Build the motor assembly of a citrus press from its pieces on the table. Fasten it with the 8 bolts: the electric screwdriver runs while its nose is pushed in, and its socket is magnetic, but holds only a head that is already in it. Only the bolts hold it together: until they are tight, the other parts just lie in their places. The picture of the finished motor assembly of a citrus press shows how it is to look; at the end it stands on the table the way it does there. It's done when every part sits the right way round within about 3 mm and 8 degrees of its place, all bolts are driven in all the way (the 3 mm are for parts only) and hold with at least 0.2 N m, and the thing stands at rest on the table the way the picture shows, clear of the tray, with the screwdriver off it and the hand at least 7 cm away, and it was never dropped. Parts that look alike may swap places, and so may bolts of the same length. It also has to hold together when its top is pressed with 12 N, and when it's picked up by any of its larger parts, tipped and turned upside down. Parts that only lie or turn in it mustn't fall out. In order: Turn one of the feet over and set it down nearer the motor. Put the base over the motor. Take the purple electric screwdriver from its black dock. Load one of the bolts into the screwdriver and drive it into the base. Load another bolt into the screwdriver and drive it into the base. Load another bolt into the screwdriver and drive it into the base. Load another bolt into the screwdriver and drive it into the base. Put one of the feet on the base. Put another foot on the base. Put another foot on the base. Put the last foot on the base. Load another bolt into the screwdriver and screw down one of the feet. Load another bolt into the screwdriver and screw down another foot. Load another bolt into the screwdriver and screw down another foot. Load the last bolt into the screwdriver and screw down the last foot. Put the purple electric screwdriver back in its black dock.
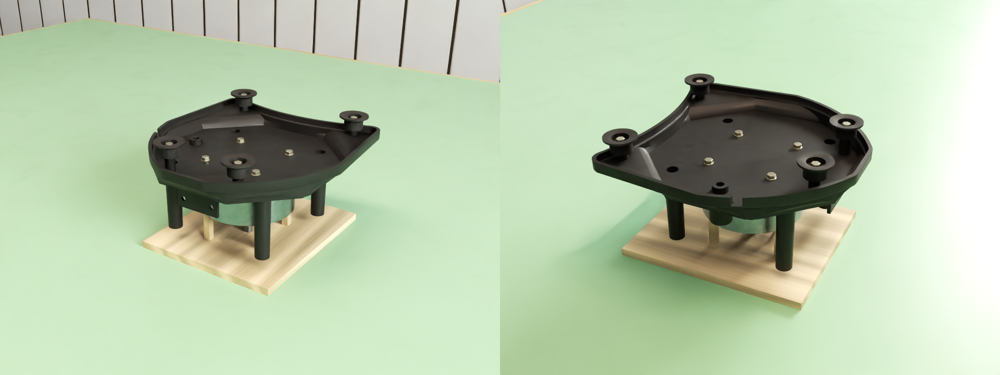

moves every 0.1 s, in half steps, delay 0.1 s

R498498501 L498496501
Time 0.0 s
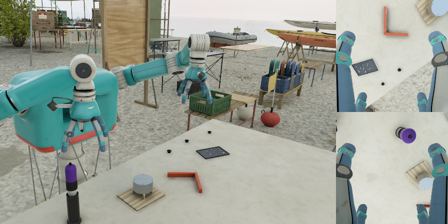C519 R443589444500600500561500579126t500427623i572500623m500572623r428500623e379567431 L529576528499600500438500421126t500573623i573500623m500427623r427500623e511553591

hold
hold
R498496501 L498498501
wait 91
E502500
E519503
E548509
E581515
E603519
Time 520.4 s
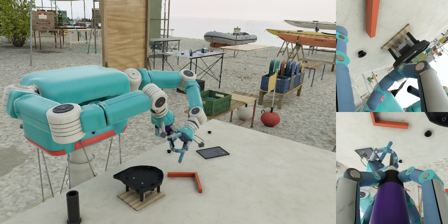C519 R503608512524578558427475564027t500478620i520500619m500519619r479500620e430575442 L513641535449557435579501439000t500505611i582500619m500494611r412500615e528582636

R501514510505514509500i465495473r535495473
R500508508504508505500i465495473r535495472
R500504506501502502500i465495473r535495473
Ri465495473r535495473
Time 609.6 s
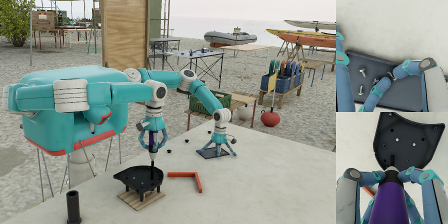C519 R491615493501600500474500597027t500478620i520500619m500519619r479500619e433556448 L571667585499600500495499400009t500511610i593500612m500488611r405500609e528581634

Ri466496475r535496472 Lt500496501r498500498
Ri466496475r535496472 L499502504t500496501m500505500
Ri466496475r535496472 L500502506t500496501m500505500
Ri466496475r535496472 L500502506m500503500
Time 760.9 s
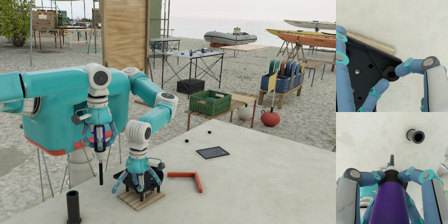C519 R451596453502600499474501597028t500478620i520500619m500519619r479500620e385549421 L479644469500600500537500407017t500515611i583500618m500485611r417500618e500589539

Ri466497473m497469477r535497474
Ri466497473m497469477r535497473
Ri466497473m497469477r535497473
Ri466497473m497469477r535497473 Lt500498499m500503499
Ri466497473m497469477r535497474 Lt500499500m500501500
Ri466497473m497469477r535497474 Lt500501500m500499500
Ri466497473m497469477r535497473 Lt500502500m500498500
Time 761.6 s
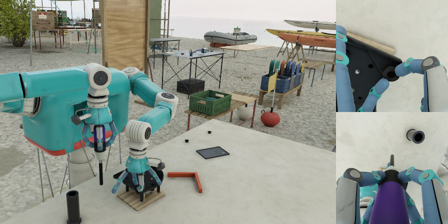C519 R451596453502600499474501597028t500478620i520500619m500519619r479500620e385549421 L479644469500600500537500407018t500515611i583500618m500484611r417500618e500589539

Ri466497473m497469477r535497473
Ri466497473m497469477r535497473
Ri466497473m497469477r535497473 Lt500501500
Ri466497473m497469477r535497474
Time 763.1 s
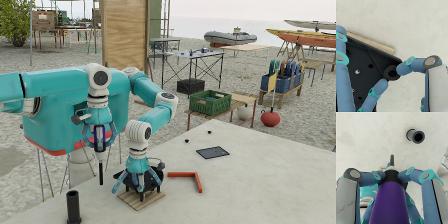C519 R451596453502600499474501597028t500478620i520500619m500519619r479500620e385549421 L479644470500600500537500407022t500518611i583500618m500483611r417500618e501589539

Ri466497473m497469477r535497474
Ri466497473m497469477r535497473 Li513500490m500504500r486500490
Ri466497473m497469477r535497473 Lm500505500
Ri466497473m497469477r535497473 Lm500505500
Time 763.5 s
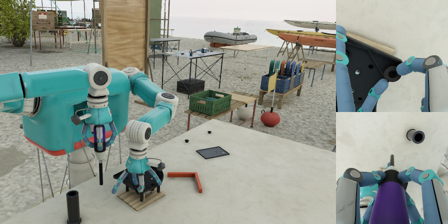C519 R451596453502600499474501597028t500478620i520500619m500519619r479500620e385549421 L479644470500600500538500407020t500518611i589500615m500484612r410500614e501589539

Ri466497473m497469477r535497473 Lt500498499m500502498r497500497
Ri466497473m497469477r535497474 Lt500496498i498500502m500503497r501500501
Ri466497473m497469477r535497474 Li496500503r504500503
Ri466497473m497469477r535497473 Lt500496498i495500504r505500504
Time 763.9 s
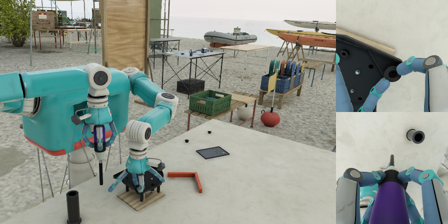C519 R451596453502600499474501597028t500478620i520500619m500519619r479500620e385549421 L479645470500600500537500407018t500518611i593500611m500486610r406500610e501589539

Ri466497473m497469477r535497473 Li495500504r505500504
Ri466497473m497469477r535497473 Li495500503m500503499r505500504
Ri466497474m497469477r535497474 Li495500504r505500504
Ri466497473m497469477r535497474 Li495500503
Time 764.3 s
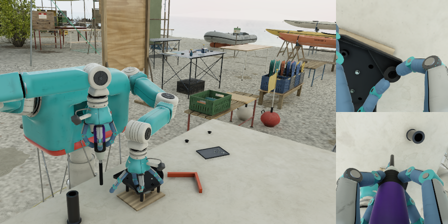C519 R451596453502600499474501597028t500478620i520500619m500519619r479500620e385549421 L479645470500600500537500407018t500517611i588500615m500486611r411500615e501589539

Ri466497473m497469477r535497473 Li496500503r501500501
Ri466497473m497469477r535497473 Lr499500499
Ri466497473m497469477r535497473 Li498500501
Ri466497473m497469477r535497474
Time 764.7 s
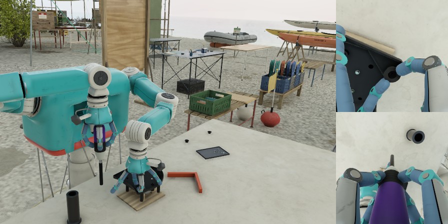C519 R451596453502600499474501597028t500478620i520500619m500519619r479500620e385549421 L479645470500600500537500407018t500517611i584500618m500486611r414500617e501589539

Ri466497473m497469477r535497474
Ri466497473m497469477r535497473
Ri466497473m497469477r535497473
Ri466497473m497469477r535497473
Ri466497473m497469477r535497474
Ri466497473m497469477r535497474
Ri466497473m497469477r535497473
Ri466497473m497469477r535497473
Ri466497473m497469477r535497473
Ri466497473m497469477r535497473
Ri466497473m497469477r535497474 Lt500496497
Ri466497473m497469477r535497474
Ri466497473m497469477r535497473 Lm500503499
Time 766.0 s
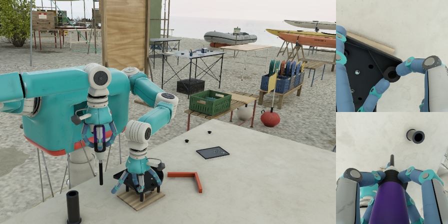C519 R451596453502600499474501597028t500478620i520500619m500519619r479500620e385549421 L479645470500600500537500407018t500517611i583500618m500486611r415500618e501589539

Ri466497473m497469477r535497473
Ri466497473m497469477r535497473
Ri466497473m497469477r535497473
Ri466497473m497469477r535497474
Ri466497473m497469477r535497474
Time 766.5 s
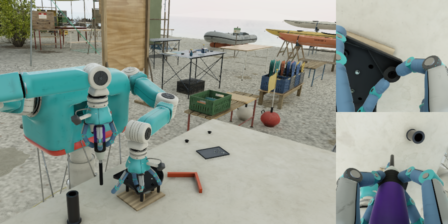C519 R451596453502600499474501597028t500478620i520500619m500519619r479500620e385549421 L479645470500600500537500407018t500517611i583500618m500485611r414500617e501589539

Ri466497473m497469477r535497473
Ri466497473m497469477r535497473
Ri466497473m497469477r535497473
Ri466497473m497469477r535497474
Ri466497473m497469477r535497474
Ri466497473m497469477r535497473
Ri466497473m497469477r535497473
Ri466497473m497469477r535497473
Ri466497473m497469477r535497473
Ri466497473m497469477r535497474
Ri466497473m497469477r535497474
Ri466497473m497469477r535497473
Ri466497473m497469477r535497473
Ri466497473m497469477r535497473
Ri466497474m497469477r535497474
Ri466497473m497469477r535497474
Ri466497473m497469477r535497473
Ri466497473m497469477r535497473
Ri466497473m497469477r535497473
Ri466497473m497469477r535497474
Ri466497473m497469477r535497474
Ri466497473m497469477r535497473
Ri466497473m497469477r535497473
Ri466497473m497469477r535497473
Ri466497473m497469477r535497474
Ri466497473m497469477r535497474
Ri466497473m497469477r535497473
Ri466497473m497469477r535497473
Ri466497473m497469477r535497473
Ri466497473m497469477r535497473
Ri466497473m497469477r535497474
Ri466497473m497469477r535497474
Ri466497473m497469477r535497473
Ri466497473m497469477r535497473
Ri466497473m497469477r535497473
Ri466497474m497469477r535497474
Ri466497473m497469477r535497474
Ri466497473m497469477r535497473
Ri466497473m497469477r535497473
Ri466497473m497469477r535497473
Ri466497473m497469477r535497474
Ri466497473m497469477r535497474
Ri466497473m497469477r535497473
Ri466497473m497469477r535497473
Ri466497473m497469477r535497473
Ri466497473m497469477r535497473
Ri466497473m497469477r535497474
Ri466497473m497469477r535497474
Ri466497473m497469477r535497473
Ri466497473m497469477r535497473
Ri466497473m497469477r535497473
Ri466497474m497469477r535497474
Ri466497473m497469477r535497474
Ri466497473m497469477r535497473
Ri466497473m497469477r535497473
Ri466497473m497469477r535497473
Ri466497473m497469477r535497474
Ri466497473m497469477r535497474
Ri466497473m497469477r535497473
Ri466497473m497469477r535497473
Ri466497473m497469477r535497473
Ri466497473m497469477r535497473
Ri466497473m497469477r535497474
Ri466497473m497469477r535497474
Ri466497473m497469477r535497473
Ri466497473m497469477r535497473
Ri466497473m497469477r535497473
Ri466497474m497469477r535497474
Ri466497474m497469477r535497474
Ri466497473m497469477r535497473
Ri466497473m497469477r535497473
Ri466497473m497469477r535497473
Ri466497473m497469477r535497474
Ri466497473m497469477r535497474
Ri466497473m497469477r535497473
Ri466497473m497469477r535497473
Ri466497473m497469477r535497473
Ri466497473m497469477r535497474
Ri466497473m497469477r535497474
Ri466497473m497469477r535497473
Ri466497473m497469477r535497473
Ri466497473m497469477r535497473
Ri466497473m497469477r535497474
Ri466497473m497469477r535497474
Ri466497473m497469477r535497473
Ri466497473m497469477r535497473
Ri466497473m497469477r535497473
Ri466497474m497469477r535497474
Ri466497474m497469477r535497474
Ri466497473m497469477r535497473
Ri466497473m497469477r535497473
Ri466497473m497469477r535497473
Ri466497473m497469477r535497474
Ri466497473m497469477r535497474
Ri466497473m497469477r535497473
Ri466497473m497469477r535497473 L498496501
Ri466497473m497469477r535497473 L498486501
Ri466497473m497469477r535497474 L499472503
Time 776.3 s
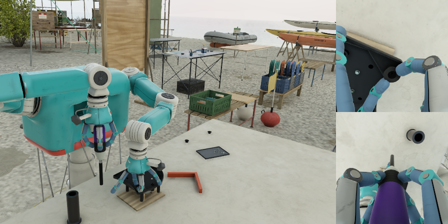C519 R451596453502600499474501597028t500478620i520500619m500519619r479500620e385549421 L479644469500600500537500407018t500517611i583500618m500485611r413500616e500589539

Ri466497473m497469477r535497474 L505456524
Ri466497473m497469477r535497473 L515448548500502500500
Ri466497473m497469477r535497473 L525462574
Ri466497473m497469477r535497473 L530484589500502500500
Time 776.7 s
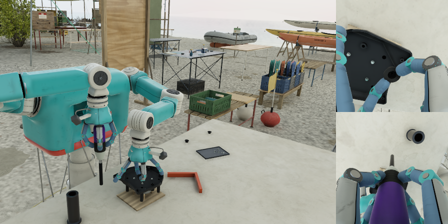C519 R451596453502600499474501597028t500478620i520500619m500519619r479500620e385549421 L482635478500600500536500407018t500517611i583500618m500485611r413500616e510585545

Ri466497474m497469477r535497474 L532496597501504502500
Ri466497473m497469477r535497474 L533498599
Ri466497473m497469477r535497473 L530498597502502499500
Ri466497473m497469477r535497473 L529498594502502499500
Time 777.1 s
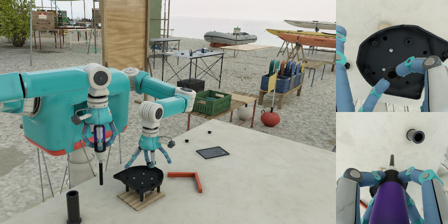C519 R451596453502600499474501597028t500478620i520500619m500519619r479500620e385549421 L489635499500600500535500406018t500517611i583500618m500485611r413500616e523587563

Ri466497473m497469477r535497473 L529496594502504499500
Ri466497473m497469477r535497474 L530498595e534510590
Ri466497473m497469477r535497474 L529514592501502502500
Ri466497473m497469477r535497473 L526538582501502502500
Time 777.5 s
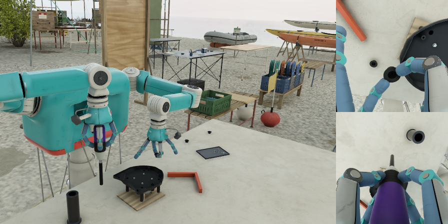C519 R451596453502600499474501597028t500478620i520500619m500519619r479500620e385549421 L496638521499600500533500405018t500517611i583500618m500485611r413500616e531589582

Ri466497473m497469477r535497473 L521564560
Ri466497473m497469477r535497473 L513580540
Ri466497473m497469477r535497473 L506582527
Ri466497473m497469477r535497474 L505574524
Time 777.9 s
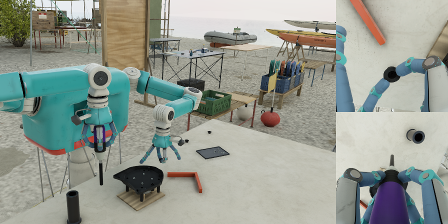C519 R451596453502600499474501597028t500478620i520500619m500519619r479500620e385549421 L499655530499600500532501405018t500517611i583500618m500485611r413500616e532597594

Ri466497473m497469477r535497474 L505558515
Ri466497473m497469477r535497473 L502544508
Ri466497473m497469477r535497473 L499530503
Ri466497473m497469477r535497473 L498520501
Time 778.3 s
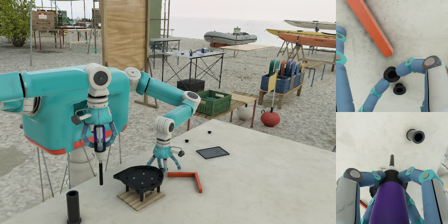C519 R451596453502600499474501597028t500478620i520500619m500519619r479500620e385549421 L500664531499600500532501405018t500517611i583500618m500485611r413500616e530603596

Ri466497473m497469477r535497473 L498514501
Ri466497473m497469477r535497474 L498508501
Ri466497473m497469477r535497474 L498502501
Ri466497473m497469477r535497473 Lt500497498
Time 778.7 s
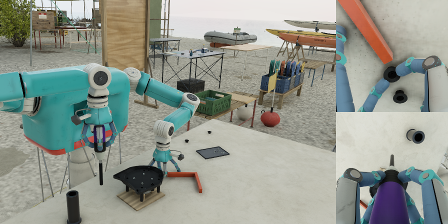C519 R451596453502600499474501597028t500478620i520500619m500519619r479500620e385549421 L500666531499600500532501405018t500517611i583500618m500485611r413500616e530604596

Ri466497473m497469477r535497473 Lt500499499m500501499r499500499
Ri466497473m497469477r535497473 Lt500501500m500499500r499500500
Ri466497473m497469477r535497474 Lt500502500m500498500
Ri466497473m497469477r535497474 Lt500503500m500497500
Ri466497473m497469477r535497473 Lt500505500m500496500
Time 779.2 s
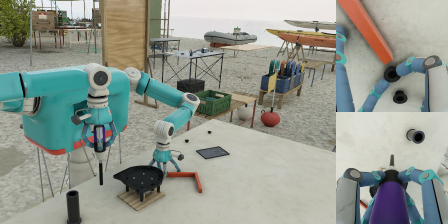C519 R451596453502600499474501597028t500478620i520500619m500519619r479500620e385549421 L500666531499600500532500405021t500519611i583500618m500484611r414500616e530604596

Ri466497473m497469477r535497473 Lt500511501i506500497m500489500r496500497
Ri466497473m497469477r535497473 Lt500511501i509500494r494500495
Ri466497473m497469477r535497473 Lt500510501i509500493m500493500r493500494
Ri466497473m497469477r535497474 Li504500497r494500495
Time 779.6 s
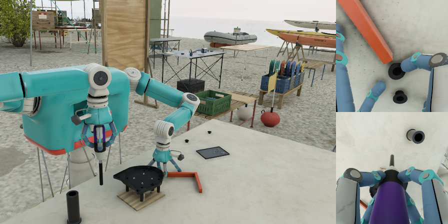C519 R451596453502600499474501597028t500478620i520500619m500519619r479500620e385549421 L500666531499600500532500405043t500530612i590500614m500474611r409500612e530604596

Ri466497473m497469477r535497474 Lt500498500
Ri466497473m497469477r535497473 Lt500495500r497500498
Ri466497473m497469477r535497473 Li503500497
Ri466497473m497469477r535497473 Li503500497
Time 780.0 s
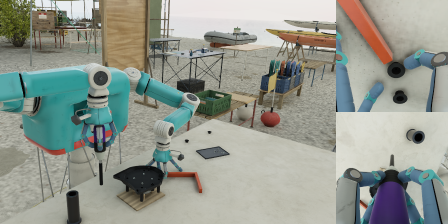C519 R451596453502600499474501597028t500478620i520500619m500519619r479500620e385549421 L500666531499600500532500405042t500528612i592500612m500473611r404500609e530604596

Ri466497474m497469477r535497474 Li503500497
Ri466497473m497469477r535497474 Li504500496
Ri466497473m497469477r535497473
Ri466497473m497469477r535497473
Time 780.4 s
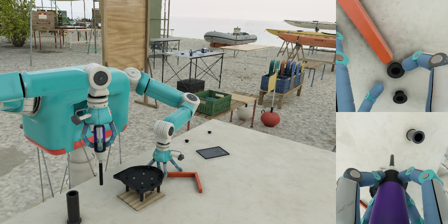C519 R451596453502600499474501597028t500478620i520500619m500519619r479500620e385549421 L500666531499600500532500405041t500527612i592500612m500473611r404500608e530604596

Ri466497473m497469477r535497473
Ri466497473m497469477r535497474
Ri466497473m497469477r535497474
Ri466497473m497469477r535497473
Ri466497473m497469477r535497473
Ri466497473m497469477r535497473
Ri466497473m497469477r535497474
Ri466497473m497469477r535497474
Ri466497473m497469477r535497473
Ri466497473m497469477r535497473
Ri466497473m497469477r535497473
Ri466497474m497469477r535497474
Ri466497473m497469477r535497474
Ri466497473m497469477r535497473
Ri466497473m497469477r535497473
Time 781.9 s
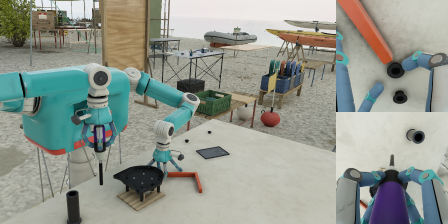C519 R451596453502600499474501597028t500478620i520500619m500519619r479500620e385549421 L500666531499600500532500405041t500527612i592500612m500473611r404500608e530604596

Ri466497473m497469477r535497473
Ri466497473m497469477r535497474
Ri466497473m497469477r535497474
Ri466497473m497469477r535497473
Ri466497473m497469477r535497473
Ri466497473m497469477r535497473
Ri466497474m497469477r535497474
Ri466497473m497469477r535497474
Ri466497473m497469477r535497473
Ri466497473m497469477r535497473
Ri466497473m497469477r535497473
Ri466497473m497469477r535497474
Ri466497473m497469477r535497474
Ri466497473m497469477r535497473
Ri466497473m497469477r535497473
Ri466497473m497469477r535497473
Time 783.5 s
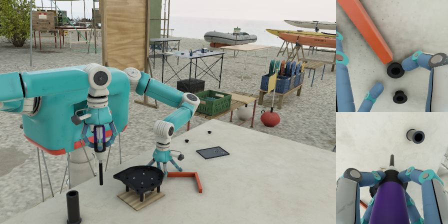C519 R451596453502600499474501597028t500478620i520500619m500519619r479500620e385549421 L500666531499600500532500405041t500527612i592500612m500473611r404500608e530604596

Ri466497473m497469477r535497474
Ri466497473m497469477r535497474
Ri466497473m497469477r535497473
Ri466497473m497469477r535497473
Ri466497473m497469477r535497473
Ri466497474m497469477r535497474
Ri466497473m497469477r535497474
Ri466497473m497469477r535497473
Ri466497473m497469477r535497473
Ri466497473m497469477r535497473
Ri466497473m497469477r535497474
Ri466497473m497469477r535497474
Ri466497473m497469477r535497473
Ri466497473m497469477r535497473
Ri466497473m497469477r535497473
Ri466497474m497469477r535497474
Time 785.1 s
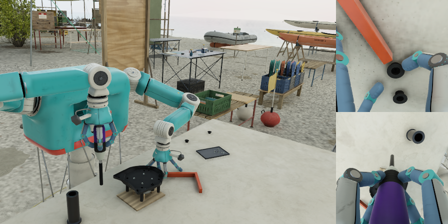C519 R451596453502600499474501597028t500478620i520500619m500519619r479500620e385549421 L500666531499600500532500405041t500527612i592500612m500473611r404500608e530604596

Ri466497473m497469477r535497474
Ri466497473m497469477r535497473
Ri466497473m497469477r535497473
Ri466497473m497469477r535497473
Ri466497473m497469477r535497474
Ri466497473m497469477r535497474
Ri466497473m497469477r535497473
Ri466497473m497469477r535497473
Ri466497473m497469477r535497473
Ri466497474m497469477r535497474
Ri466497473m497469477r535497474
Ri466497473m497469477r535497473
Ri466497473m497469477r535497473
Ri466497473m497469477r535497473
Ri466497473m497469477r535497474
Ri466497473m497469477r535497474
